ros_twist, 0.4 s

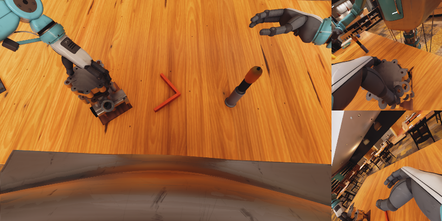R 530 -245 281, -15 98 -16, 96 11 -24, 48, tips 15 16 124, 21 78 125, 4 79 125. L 413 281 154, -17 14 -97, 20 97 11, 96, tips 13 -1 125, 19 -120 113, 3 -117 117. Base. Head 3 66. Camera 122 3 594, 40 2 -92, 4 -100 0

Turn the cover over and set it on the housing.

right_twist: {linear: {x: 0.000, y: 0.000, z: 0.000}, angular: {x: 0.00, y: 0.00, z: 0.00}}
right_gripper: {position: 0.048}
right_thumb: {thumb_x: 0.000, thumb_y: 0.000, thumb_z: 0.000}
right_index: {index_x: 0.000, index_y: 0.000, index_z: 0.000}
right_middle: {middle_x: 0.000, middle_y: 0.000, middle_z: 0.000}
left_twist: {linear: {x: -0.001, y: 0.001, z: -0.017}, angular: {x: 0.00, y: 0.00, z: 0.00}}
left_gripper: {position: 0.087}
left_thumb: {thumb_x: 0.000, thumb_y: 0.000, thumb_z: 0.000}
left_index: {index_x: 0.002, index_y: 0.001, index_z: 0.000}
left_middle: {middle_x: 0.000, middle_y: 0.000, middle_z: 0.000}
cmd_vel: {linear: {x: 0.000, y: 0.000}, angular: {z: 0.000}}
head: {pan: 0.00, tilt: 0.00}
